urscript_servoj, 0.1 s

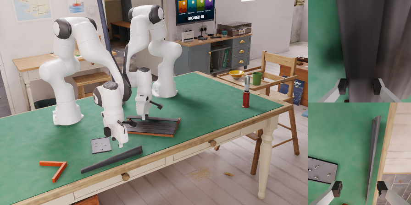R joints 23 27 -15 122 12 32 89, 625 -282 87, 0 0 -100, 100 0 0, 64. L joints 69 25 -13 144 40 5 62, 368 12 36, 10 -10 -99, 69 -71 14, 46. Camera 1823 -744 797, -81 45 -38, 51 86 -5
servoj([0.4013, 0.4758, -0.2540, 2.1366, 0.2131, 0.5532, 1.5602]) # right
rq_move(52) # right
servoj([1.2023, 0.4293, -0.2225, 2.5151, 0.6958, 0.0943, 1.0872]) # left
rq_move(109) # left

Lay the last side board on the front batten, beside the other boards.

servoj([1.1943, 0.4352, -0.2137, 2.5125, 0.7006, 0.0899, 1.0826]) # left
rq_move(120) # left
